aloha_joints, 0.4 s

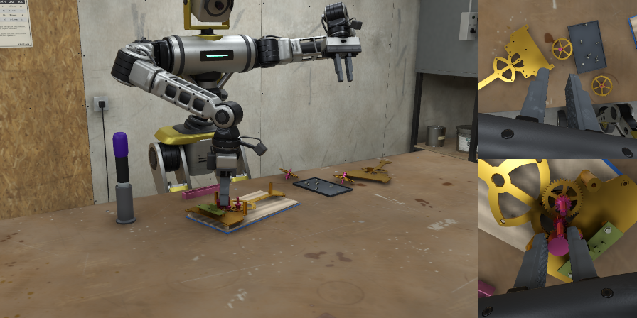R joints 89 27 -112 70 -83 71 -25, 532 -190 47, -3 -5 -100, 92 -40 -1, 22. L joints 103 79 -76 126 -86 89 34, 394 290 307, 41 -11 -90, -26 -97 0, 20. Torso joints 376. Base. Camera 1568 -701 450, -85 46 -25, 47 88 -1
[1.805, 1.373, -1.332, 2.197, -1.496, 1.551, 0.587, 0.18, 1.556, 0.480, -1.963, 1.221, -1.456, 1.245, -0.436, 0.20, 0.376, 0.000, 0.000, 0.000]

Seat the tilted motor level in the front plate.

[1.806, 1.373, -1.332, 2.198, -1.496, 1.551, 0.587, 0.18, 1.558, 0.481, -1.964, 1.226, -1.458, 1.245, -0.433, 0.34, 0.376, 0.000, 0.000, -0.001]
